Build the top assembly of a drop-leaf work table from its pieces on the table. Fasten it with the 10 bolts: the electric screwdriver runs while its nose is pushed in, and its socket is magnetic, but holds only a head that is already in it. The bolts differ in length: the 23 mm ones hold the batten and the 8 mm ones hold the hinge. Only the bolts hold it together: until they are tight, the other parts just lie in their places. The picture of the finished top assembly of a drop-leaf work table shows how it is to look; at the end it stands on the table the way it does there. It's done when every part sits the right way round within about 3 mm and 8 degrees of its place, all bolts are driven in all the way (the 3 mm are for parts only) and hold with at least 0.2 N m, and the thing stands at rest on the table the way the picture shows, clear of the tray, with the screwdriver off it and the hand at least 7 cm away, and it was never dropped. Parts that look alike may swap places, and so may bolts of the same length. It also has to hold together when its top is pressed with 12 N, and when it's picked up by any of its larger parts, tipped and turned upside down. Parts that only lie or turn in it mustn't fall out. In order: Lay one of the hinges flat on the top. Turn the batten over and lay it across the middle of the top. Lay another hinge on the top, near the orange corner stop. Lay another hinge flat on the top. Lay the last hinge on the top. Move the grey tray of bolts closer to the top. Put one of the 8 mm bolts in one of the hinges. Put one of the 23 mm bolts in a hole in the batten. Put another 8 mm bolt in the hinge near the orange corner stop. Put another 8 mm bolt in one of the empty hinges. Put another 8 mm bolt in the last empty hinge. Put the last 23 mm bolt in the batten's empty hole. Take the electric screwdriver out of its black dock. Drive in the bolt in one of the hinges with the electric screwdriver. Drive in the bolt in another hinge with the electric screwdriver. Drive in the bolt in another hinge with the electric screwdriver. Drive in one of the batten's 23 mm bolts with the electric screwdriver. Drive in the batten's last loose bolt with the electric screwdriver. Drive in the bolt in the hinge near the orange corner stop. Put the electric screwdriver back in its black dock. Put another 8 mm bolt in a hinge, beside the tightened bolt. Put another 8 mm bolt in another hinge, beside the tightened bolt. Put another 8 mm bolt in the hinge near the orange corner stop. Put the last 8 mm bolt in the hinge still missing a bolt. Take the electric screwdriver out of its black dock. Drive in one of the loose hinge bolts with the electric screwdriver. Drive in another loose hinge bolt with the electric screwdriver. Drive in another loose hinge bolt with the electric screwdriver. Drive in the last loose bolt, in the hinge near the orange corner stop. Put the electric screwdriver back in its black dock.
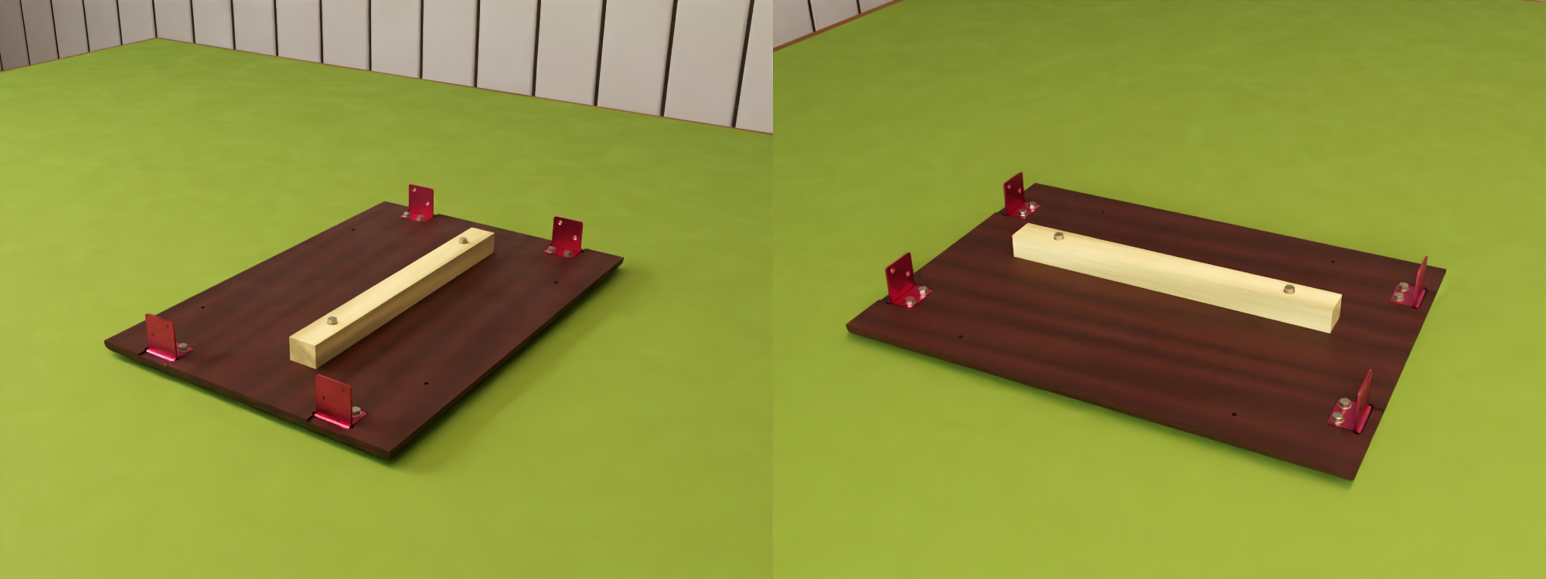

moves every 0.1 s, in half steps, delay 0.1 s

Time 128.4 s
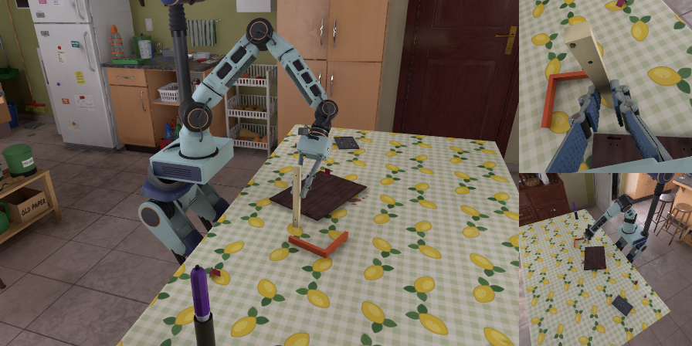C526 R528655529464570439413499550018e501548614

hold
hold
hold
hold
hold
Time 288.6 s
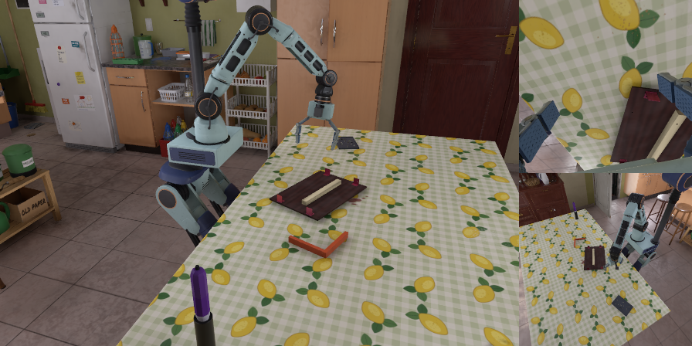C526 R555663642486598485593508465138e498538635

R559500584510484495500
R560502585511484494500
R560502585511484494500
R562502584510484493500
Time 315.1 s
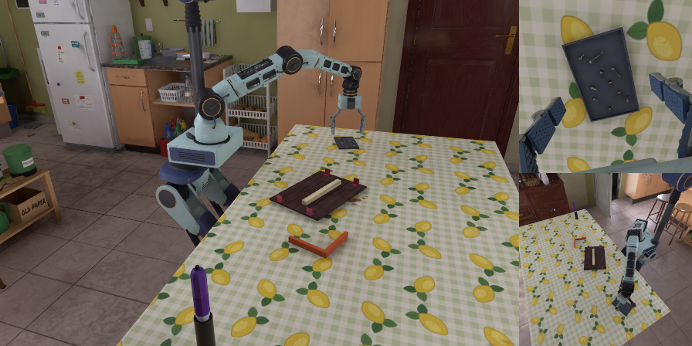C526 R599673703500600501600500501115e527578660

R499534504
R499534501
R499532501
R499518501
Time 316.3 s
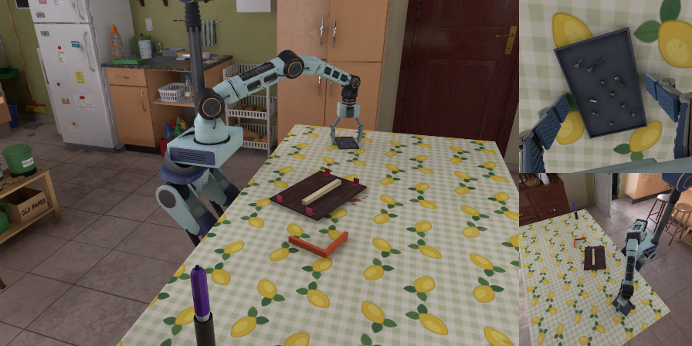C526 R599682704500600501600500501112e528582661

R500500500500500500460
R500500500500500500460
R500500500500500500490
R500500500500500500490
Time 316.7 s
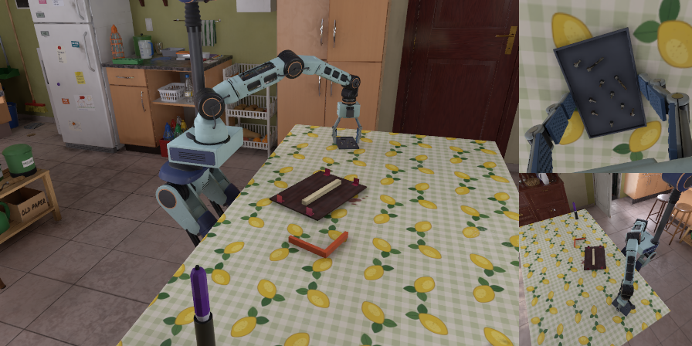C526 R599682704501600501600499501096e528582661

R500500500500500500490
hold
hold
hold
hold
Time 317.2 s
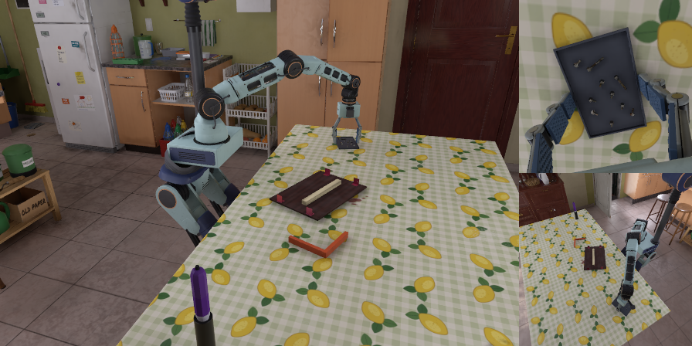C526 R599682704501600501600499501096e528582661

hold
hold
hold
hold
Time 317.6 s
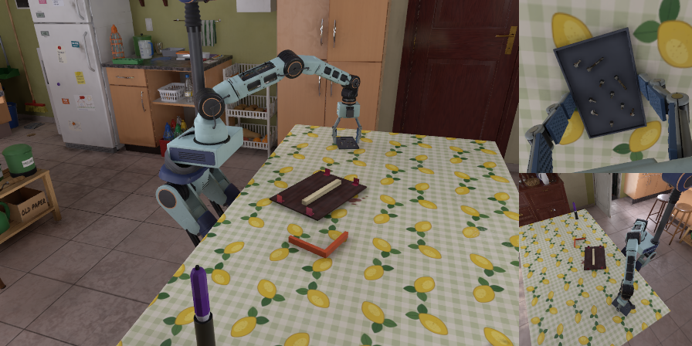C526 R599682704501600501600499501096e528582661

hold
hold
hold
hold
hold
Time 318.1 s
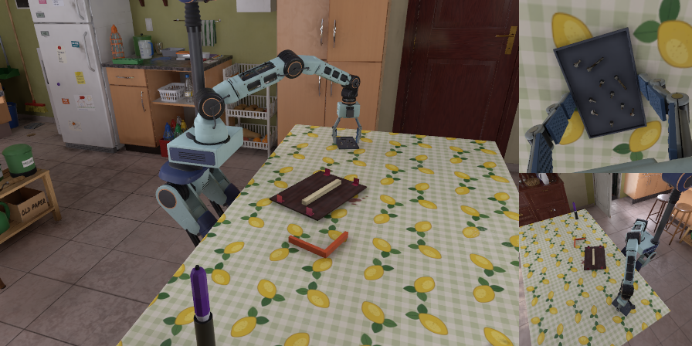C526 R599682704501600501600499501096e528582661

hold
hold
hold
hold
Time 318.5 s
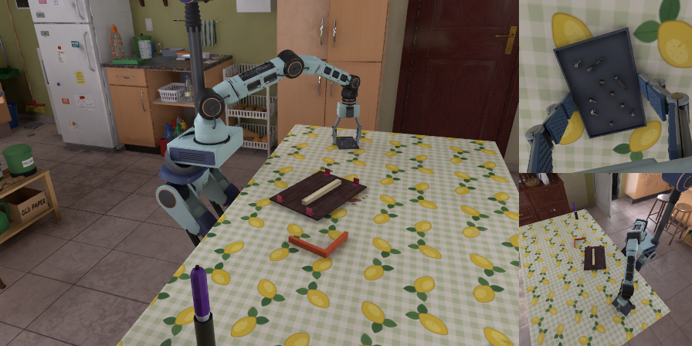C526 R599682704501600501600499501096e528582661

hold
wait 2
R500498500
R500484500
R500466500
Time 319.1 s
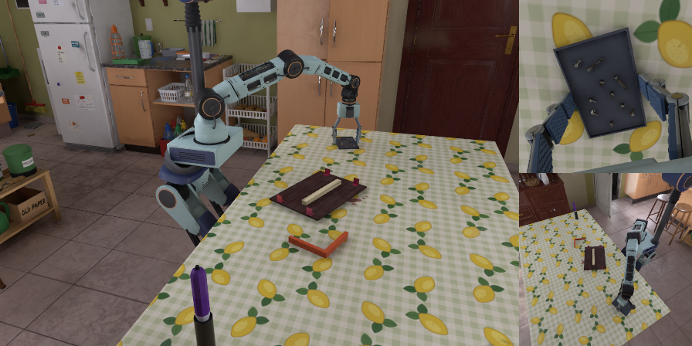C526 R599682704501600501600499501096e528582661

R501434501
R501414501
R500428500
R500456500
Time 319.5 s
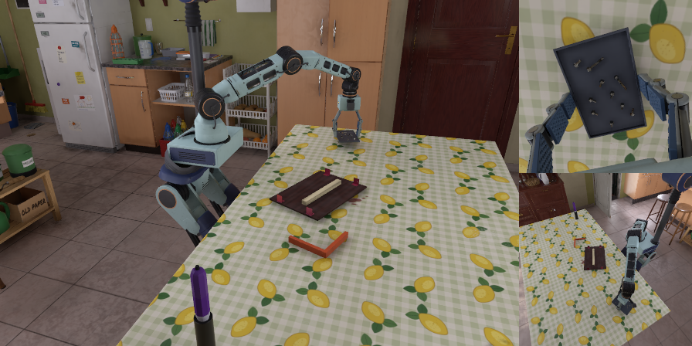C526 R599671704501600501600499501096e526577660

R500480500
hold
hold
hold
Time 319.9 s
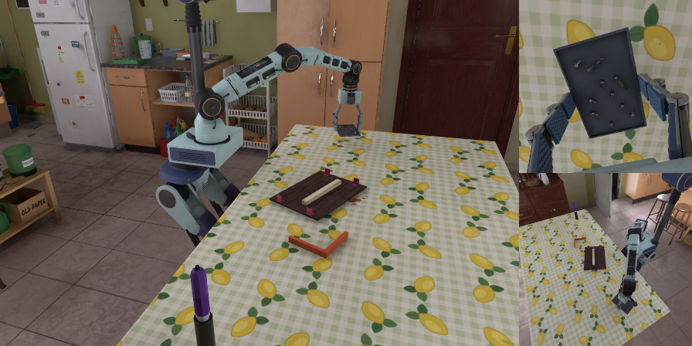C526 R599666704501600501600499501096e526576660

R499492499
hold
hold
hold
B501497500
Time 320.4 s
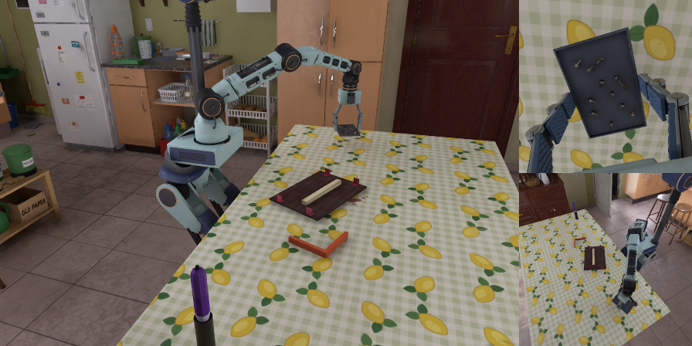C526 R599666704501600501600499501096e525576660

B501493500
B502489500
B503485500
B504481500
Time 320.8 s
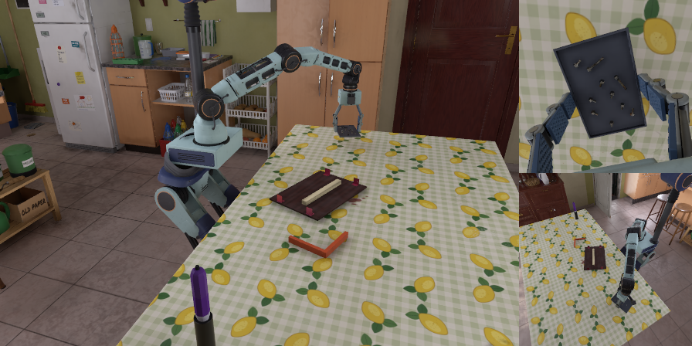C526 R599666701501600500600499501096e525576657

B504477500
B505474500
B506471500
B506469500
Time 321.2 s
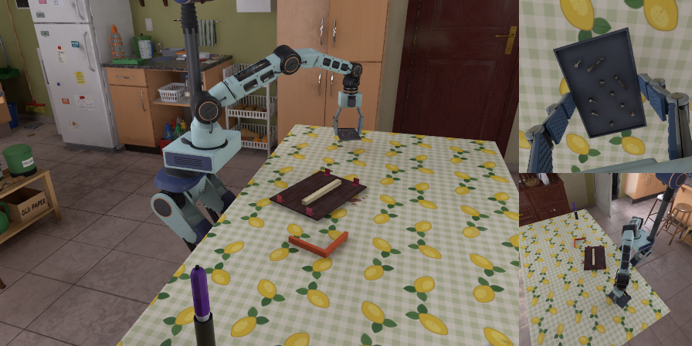C526 R597666690501600501600499501096e524576648

B506467500
B506465500
B507463500
B507463500
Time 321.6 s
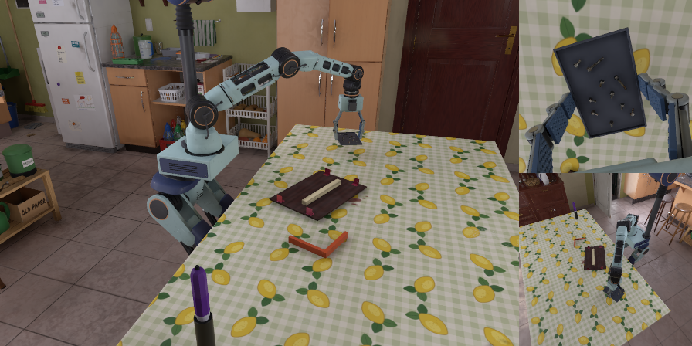C526 R595666675501600501600499501096e522576633

B508462500
B507462500
B507463500
B507464500
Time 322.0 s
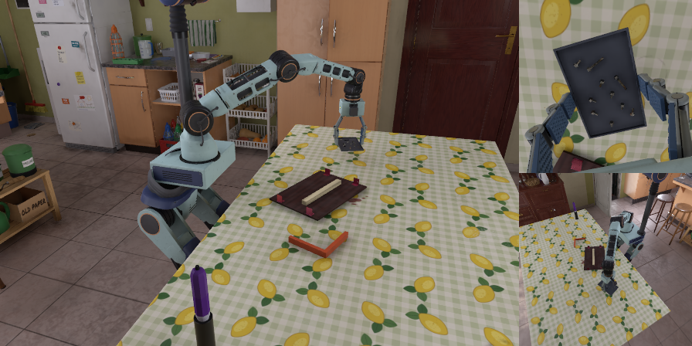C526 R593666658501600501600499501096e519576616

B507466500
B506468500
B506470500
B505473500
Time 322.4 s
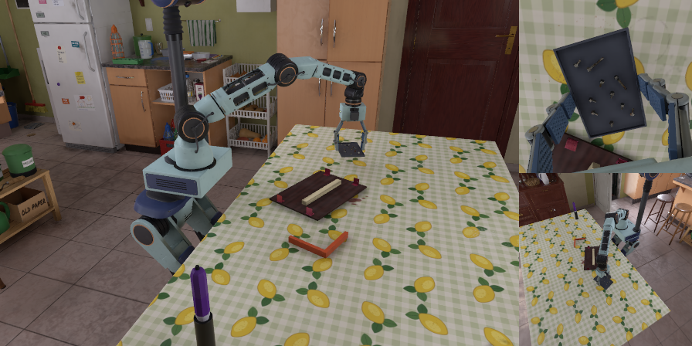C526 R591666643501600501600499501096e517576601

B504476500
B504479500
B504483500
B503487500
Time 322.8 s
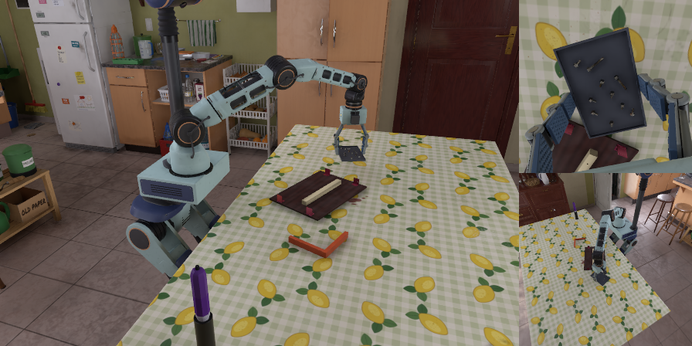C526 R589666633501600501600499501096e515576590

B501491500
B501495500
hold
hold
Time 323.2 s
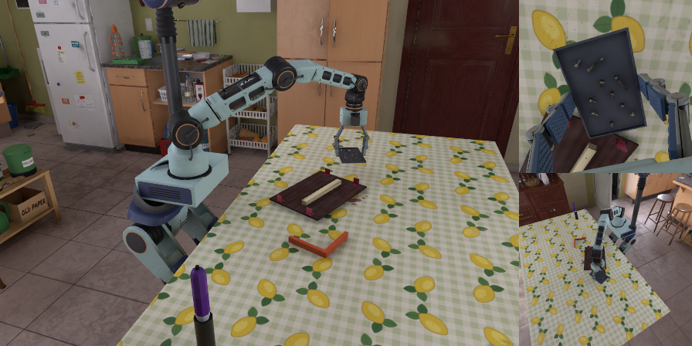C526 R589666630501600501600499501096e515576586

hold
hold
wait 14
R493494502500498500500
R486494503500494500500
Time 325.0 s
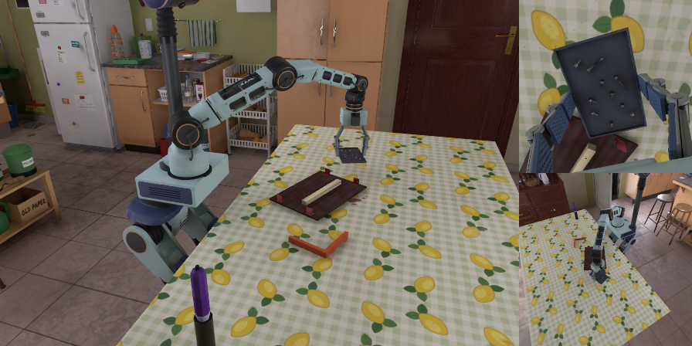C526 R589666630501600501600499501096e515576586

R472492510500488500500
R461492513500484500500
R453492516500476500500
R446492518500470500500
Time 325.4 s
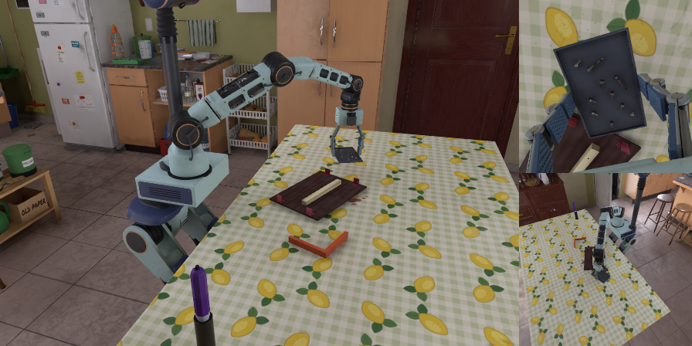C526 R584666632501600501600499509096e513571585

R446492518500468500500
R448494518500466500500
R453496516501466501500
R454496515500468503500
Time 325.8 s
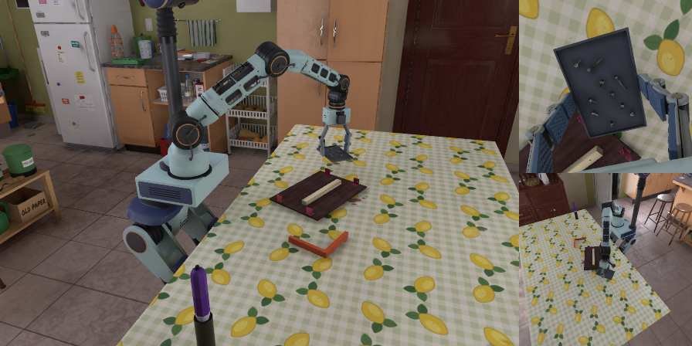C526 R573666635501600501595499530096e508563584

R454496515499466501500
R454496515500464500500
R454498515500466500500
R455496513500466500500
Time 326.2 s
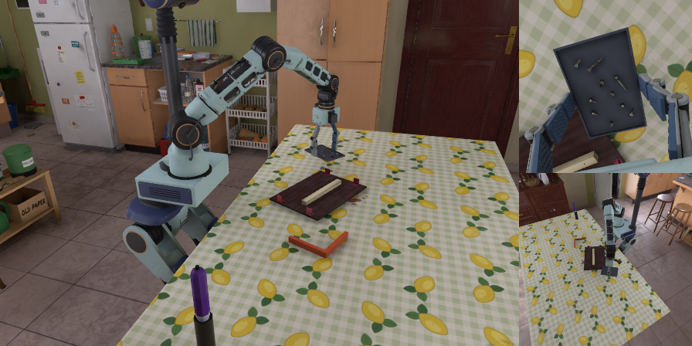C526 R563667639501600501584499554096e505559583

R457498517501466501500
R457500515500466503500
R455500516499466501500
R453502516500466500500
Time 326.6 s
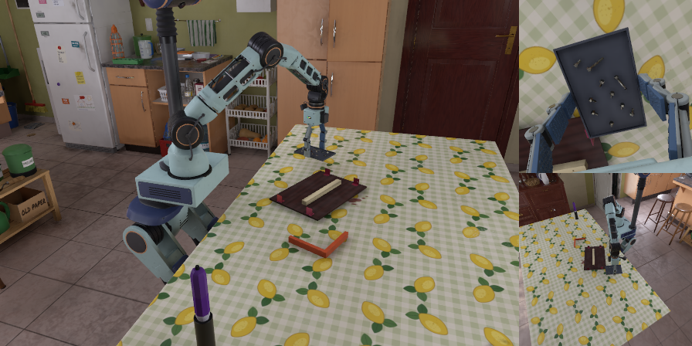C526 R552668643500600501565499576096e503556583

R450504516500466500500
R451506515500468500500
R448512518501468501500
R451518515500470500500
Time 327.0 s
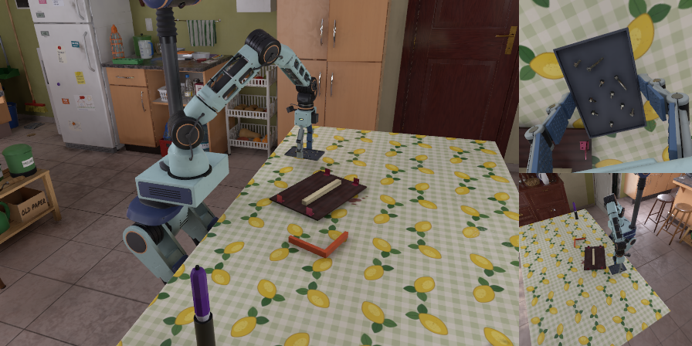C526 R542670646500600501543499590096e501554583

R461528513500478500500
R479532508500486500500
R492528500
R500516500
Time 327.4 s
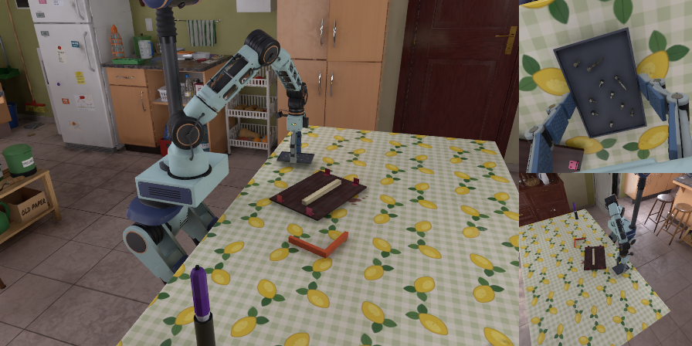C526 R534677649500600501526499596096e501555586

R499504501
hold
hold
hold
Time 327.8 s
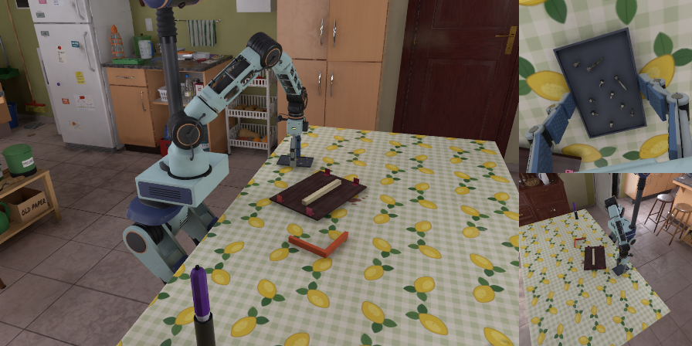C526 R534680649500600501526499597096e502557587

R500492500500498500500
hold
hold
R499496499
R499498499
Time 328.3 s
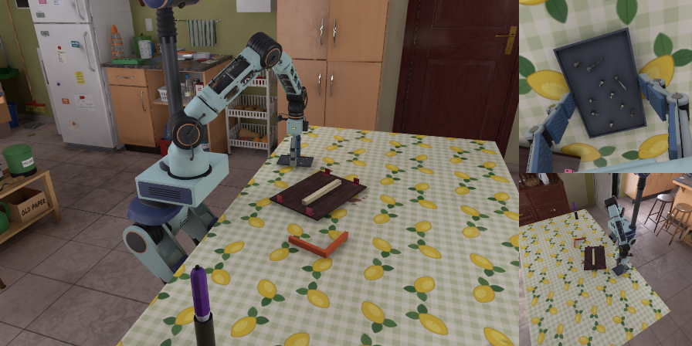C526 R534680649500600501525499597096e502557587

R499502499
R500502500
R500502500
R500500500
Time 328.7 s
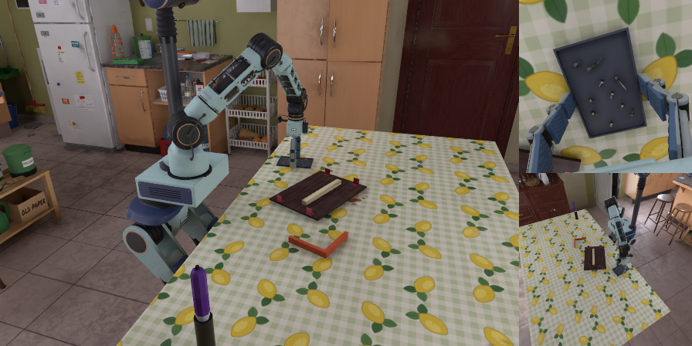C526 R534682649500600501525499597096e503557587

R500502500
R500506500
R500494500
hold
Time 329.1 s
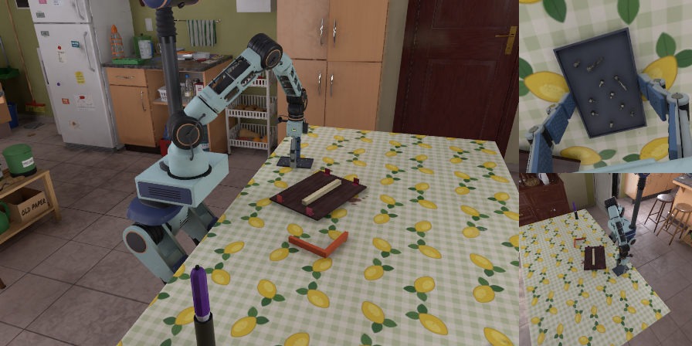C526 R534682649500600501525499597096e503558587

hold
hold
hold
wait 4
R500500500500500500520
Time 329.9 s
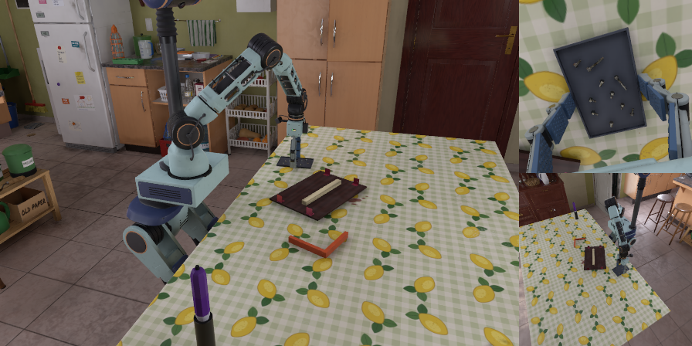C526 R534682649500600501525499597096e503558587

hold
hold
hold
R499496499500500500505
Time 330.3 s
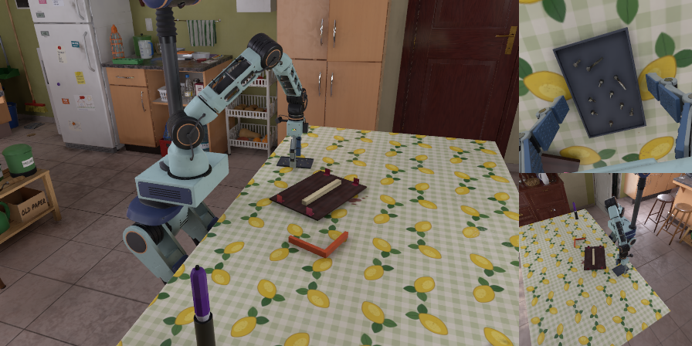C526 R534682649500600501525499597116e503558587

R499486499
R499472499500500500517
R500460500
R500456500
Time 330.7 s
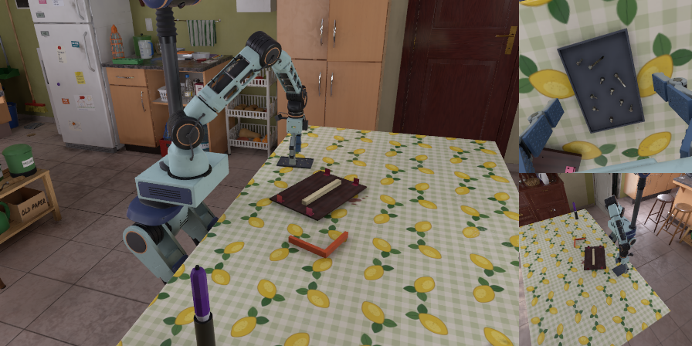C526 R534677649500600501525499597136e502556586

R501464499
R500474500
R499488501
hold
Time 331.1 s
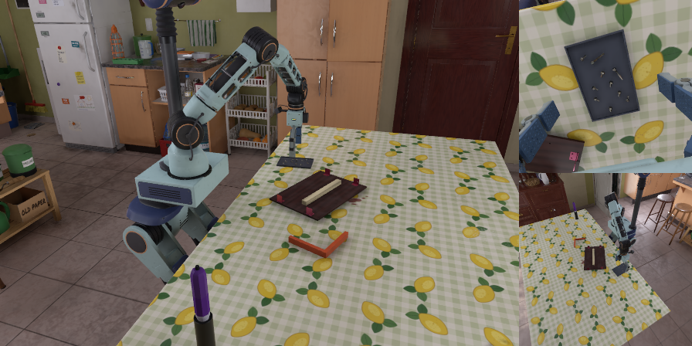C526 R534670649500600501525499597138e499552584

hold
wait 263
R500498500500502500460
R501494499504504501460
R500488497509508502460
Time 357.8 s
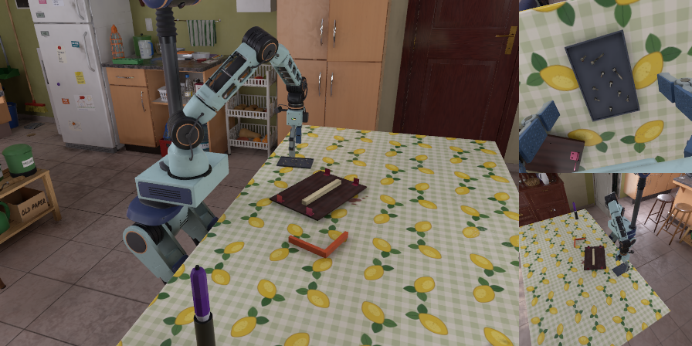C526 R534670649500600501526499597135e499552584

R497482494516518506460
R493478493526528510460
R488478492533534514460
R484478491536538520460
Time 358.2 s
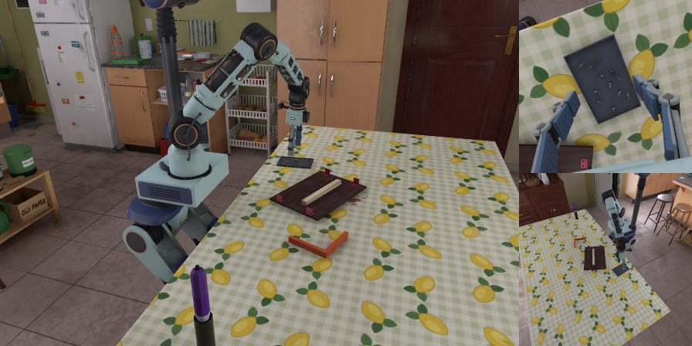C526 R533666648496599517541486590076e499549576

R481482491537540525460
R480488490537540528460
R477496490537538531470
R477500490535536532500
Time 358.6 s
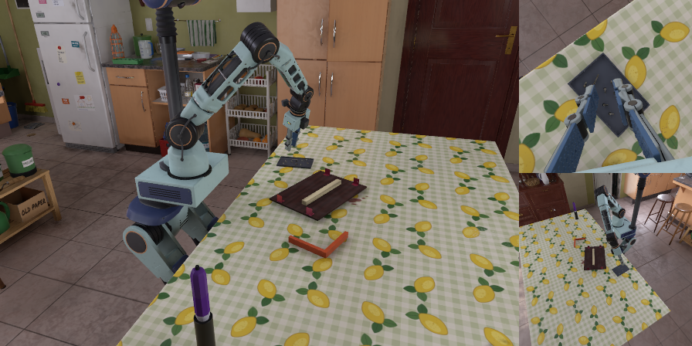C526 R528663646489589545569475568019e499547558

R477506490536536538500
R477512490534534540500
R480522490533530541500
R483528492533526541500
